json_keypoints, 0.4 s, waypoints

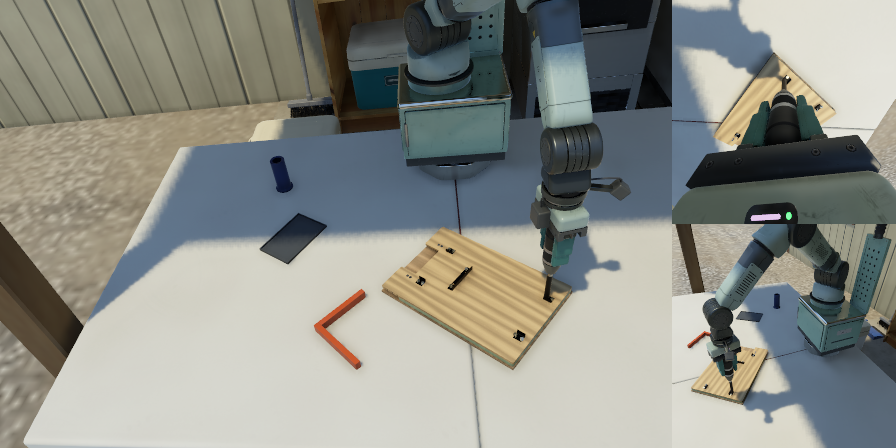R 504 152 914, 0 0 -100, 97 24 0, 36. Camera 1205 -51 1654, -72 -19 -67, -10 98 -16
{"arm": {"points": [504.1, 152.4, 1033.9, 476.6, 145.8, 914.0, 530.6, 158.9, 913.8]}}

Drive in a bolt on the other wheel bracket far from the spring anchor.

{"arm": {"points": [502.7, 153.6, 1042.6, 493.4, 150.7, 922.6, 512.5, 156.6, 922.6]}}
